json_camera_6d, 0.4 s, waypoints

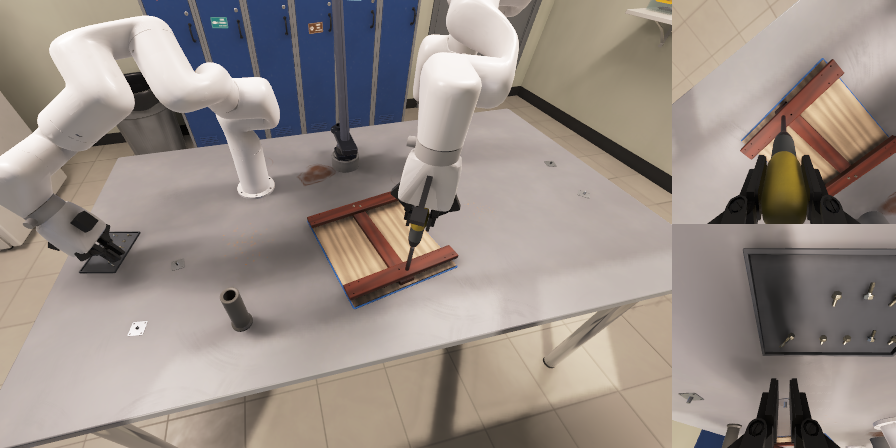R -579 72 789, 44 64 63, 0 -71 71, 11. L 175 -16 637, 1 70 71, -93 -26 27, 34. Camera 658, -2 -71 -71
{"right": {"position": [-0.579, 0.072, 0.789], "rotation": [-0.898, 0.309, 0.313, 0.004, -0.706, 0.708], "gripper": 0.011}, "left": {"position": [0.175, -0.016, 0.637], "rotation": [-0.374, 0.663, -0.649, -0.927, -0.260, 0.269], "gripper": 0.034}}

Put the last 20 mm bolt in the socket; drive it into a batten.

{"right": {"position": [-0.579, 0.072, 0.789], "rotation": [-0.898, 0.309, 0.312, 0.003, -0.706, 0.708], "gripper": 0.011}, "left": {"position": [0.176, -0.012, 0.642], "rotation": [-0.371, 0.665, -0.648, -0.928, -0.259, 0.266], "gripper": 0.000}}
